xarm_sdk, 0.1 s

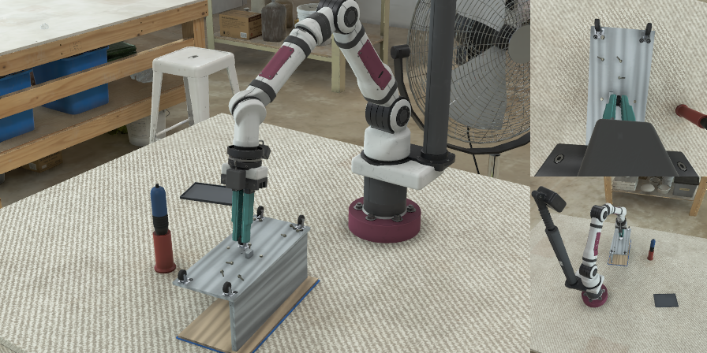R 463 -51 167, 21 6 -98, 14 -99 -3, 9. Camera 1475 824 887, -71 -57 -41, -61 79 -3
arm.set_servo_cartesian([463.1, -50.9, 167.1, -178.4, -12.6, 7.7])
arm.set_gripper_position(91)

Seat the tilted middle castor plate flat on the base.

arm.set_servo_cartesian([462.9, -50.0, 167.1, -178.6, -12.6, 7.8])
arm.set_gripper_position(0)
